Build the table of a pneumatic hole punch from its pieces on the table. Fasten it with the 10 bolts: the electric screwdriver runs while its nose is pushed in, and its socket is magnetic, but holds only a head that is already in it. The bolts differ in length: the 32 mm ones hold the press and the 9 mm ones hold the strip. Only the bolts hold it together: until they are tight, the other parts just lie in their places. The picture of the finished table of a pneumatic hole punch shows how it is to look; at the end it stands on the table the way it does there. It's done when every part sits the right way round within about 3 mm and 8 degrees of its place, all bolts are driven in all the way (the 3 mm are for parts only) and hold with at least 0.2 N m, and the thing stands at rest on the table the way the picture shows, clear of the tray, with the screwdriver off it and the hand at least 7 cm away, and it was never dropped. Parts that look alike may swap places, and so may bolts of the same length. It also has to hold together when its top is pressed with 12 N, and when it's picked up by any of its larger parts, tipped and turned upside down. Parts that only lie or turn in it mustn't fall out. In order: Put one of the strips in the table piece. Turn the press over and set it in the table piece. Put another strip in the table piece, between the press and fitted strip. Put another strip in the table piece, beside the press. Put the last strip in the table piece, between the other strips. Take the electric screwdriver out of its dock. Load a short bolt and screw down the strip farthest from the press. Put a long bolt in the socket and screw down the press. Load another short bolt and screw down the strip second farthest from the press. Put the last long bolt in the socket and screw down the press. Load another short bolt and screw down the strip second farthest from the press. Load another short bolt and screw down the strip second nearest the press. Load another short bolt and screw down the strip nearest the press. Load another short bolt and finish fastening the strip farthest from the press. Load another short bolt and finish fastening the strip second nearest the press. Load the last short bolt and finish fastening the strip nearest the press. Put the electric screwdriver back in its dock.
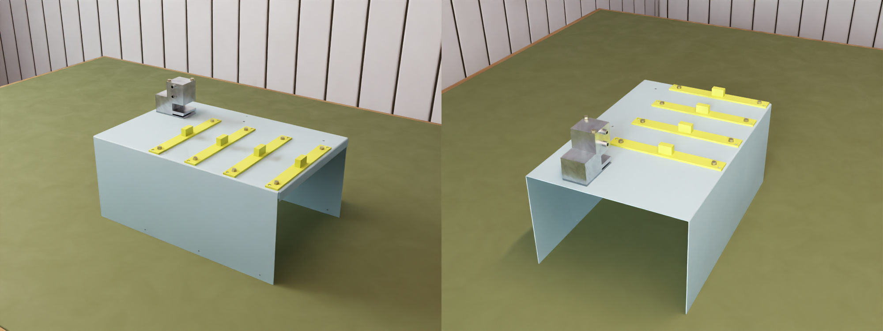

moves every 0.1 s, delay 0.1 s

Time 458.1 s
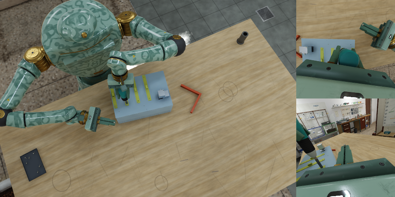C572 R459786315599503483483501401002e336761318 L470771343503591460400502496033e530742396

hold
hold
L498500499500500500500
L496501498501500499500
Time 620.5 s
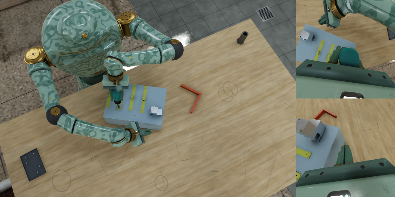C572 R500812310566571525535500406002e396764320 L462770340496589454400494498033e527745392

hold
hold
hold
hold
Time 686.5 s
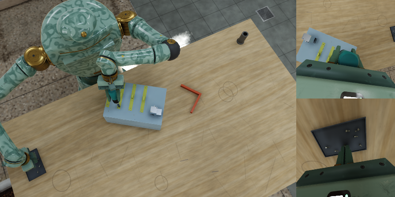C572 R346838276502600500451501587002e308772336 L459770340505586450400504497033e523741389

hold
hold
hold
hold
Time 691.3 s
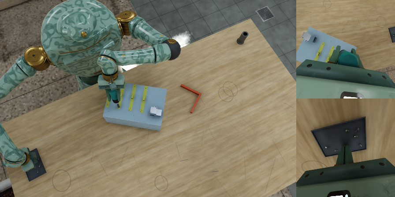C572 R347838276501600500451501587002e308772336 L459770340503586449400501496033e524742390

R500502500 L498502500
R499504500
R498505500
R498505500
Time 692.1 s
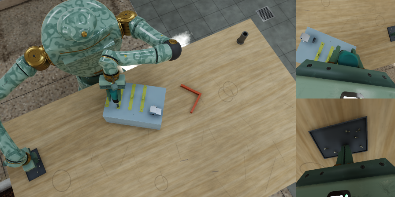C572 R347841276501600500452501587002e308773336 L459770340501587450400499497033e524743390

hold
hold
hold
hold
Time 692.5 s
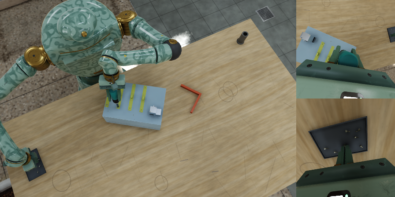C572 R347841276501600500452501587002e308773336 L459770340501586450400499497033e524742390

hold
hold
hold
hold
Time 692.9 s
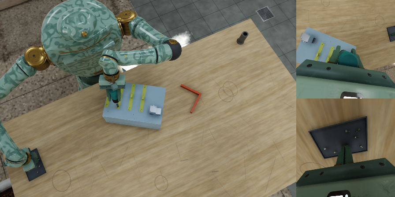C572 R347841276501600500452501587002e308773336 L459770340500587450400499497033e525743390

L498502499
L498501499
hold
hold
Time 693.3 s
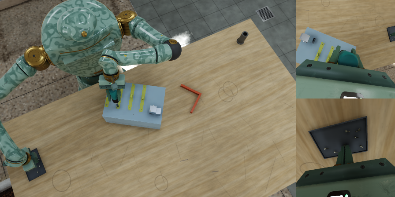C572 R347841276501600500452501587002e308773336 L459770340500587450400499497033e524742390

R499504501500500500514
R499504501500500500508
hold
hold
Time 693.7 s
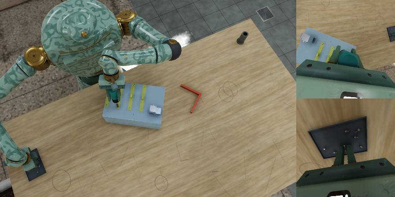C572 R346841276501600499452501587010e308773336 L459770340500587450400499497033e524742390

hold
hold
L499503499
L499502499
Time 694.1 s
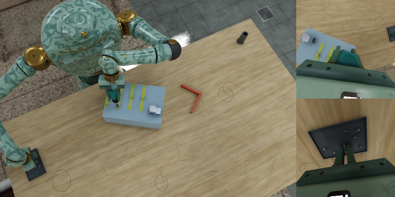C572 R346841276501600500452501587010e308773336 L459770340500587450400499497033e524743390

L499502499
R500502499 L499501499
R500501499500500500504 L499501499
R500498499
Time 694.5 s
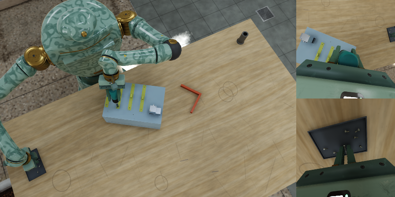C572 R346841276501600500452501588014e308773336 L459770340500587450400499497033e524742390

R500494500500500499497
R500490501 L499502499
R500490501 L499502500
R500493500 L499501500
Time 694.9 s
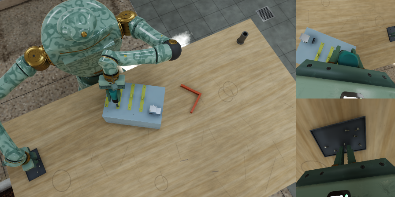C572 R347838276502600500452501588011e308772336 L459770340500587450400499497033e524743390

R500496500
hold
hold
hold
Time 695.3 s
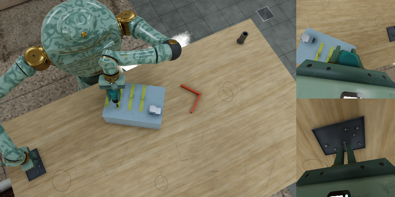C572 R347836276502600500452501588011e307772337 L459770340500587450400498497033e524743390

hold
hold
hold
hold
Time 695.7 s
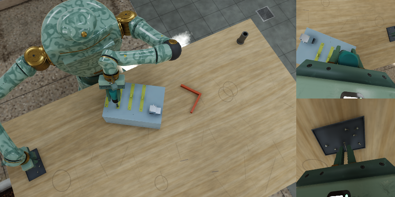C572 R347837276502600500452501588011e308772337 L459770340500586450400498497033e524743390

hold
hold
hold
hold
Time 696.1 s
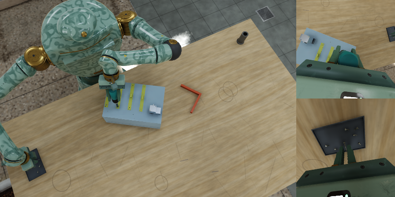C572 R347837276502600500452501588011e308772336 L459770340500586450400498497033e525743390

hold
hold
hold
hold
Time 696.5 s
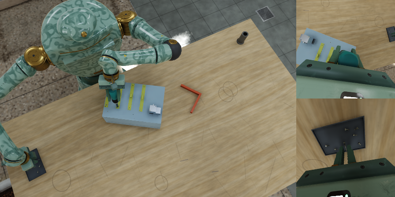C572 R347837276502600500452501588011e308772337 L459770340500586450400499497033e525743390

hold
hold
hold
hold
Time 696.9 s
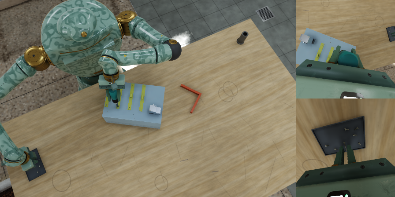C572 R347837276502600500452501588011e308772336 L459770340500586450400499498033e525743390

hold
hold
hold
hold
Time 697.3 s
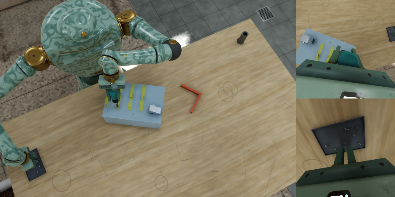C572 R347837276502600500452501588011e308772336 L459770340500586450400499497033e525743390

hold
hold
hold
hold
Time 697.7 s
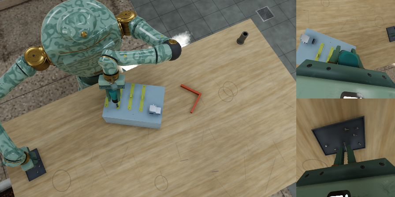C572 R347837276502600500452501588011e308772336 L459770340500586449400499497033e524743390

hold
hold
hold
hold
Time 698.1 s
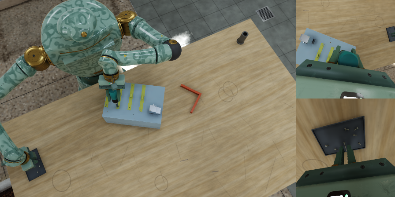C572 R347837276502600500452501588011e308772336 L459770340500586449400499497033e524743390

hold
hold
hold
hold
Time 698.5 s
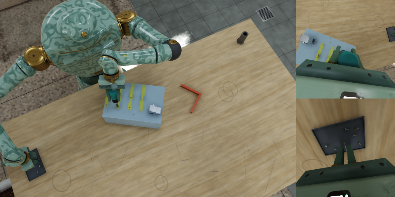C572 R347837276502600500452501588011e308772336 L459770340500586449400498497033e525743390

hold
hold
hold
hold
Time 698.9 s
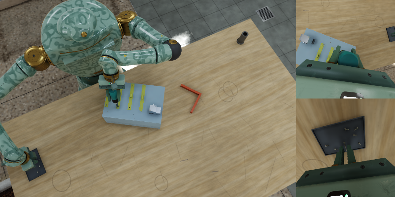C572 R347837276502600500452501588011e308772336 L459770340500586449400499497033e525743390

hold
hold
hold
hold
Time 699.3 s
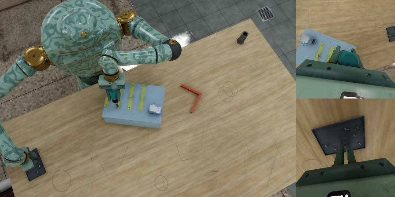C572 R347837276502600500452501588011e308772336 L459770340500586450400498497033e524743390

hold
hold
hold
hold
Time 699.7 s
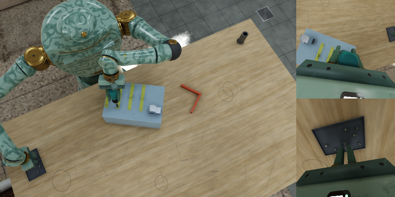C572 R347837276502600500452501588011e308772336 L459770340500586449400499497033e525743390

hold
hold
hold
hold
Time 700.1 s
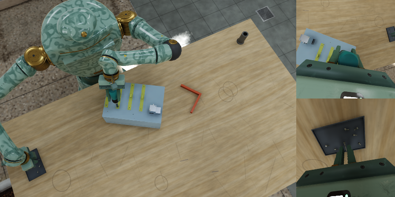C572 R347837276502600500452501588011e308772336 L459770340500586449400499497033e524743390

hold
hold
hold
hold
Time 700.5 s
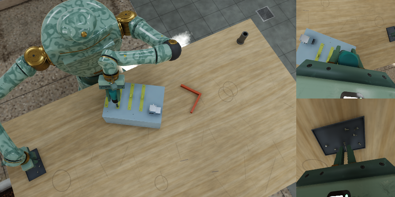C572 R347837276502600500452501588011e308772336 L459770340500586449400499497033e524743390

hold
hold
L500503500
L500502500
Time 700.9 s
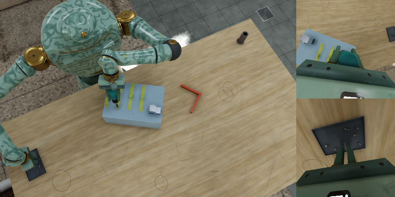C572 R347837276502600500452501588011e308772336 L459770339500586449400499497033e524743390

hold
hold
hold
hold
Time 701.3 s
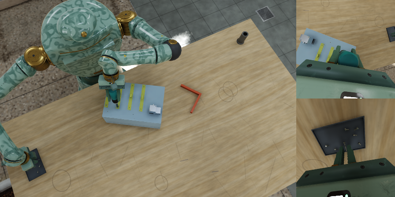C572 R347837276502600500452501588011e308772336 L459770340500586449400499497033e524743390

hold
hold
hold
hold
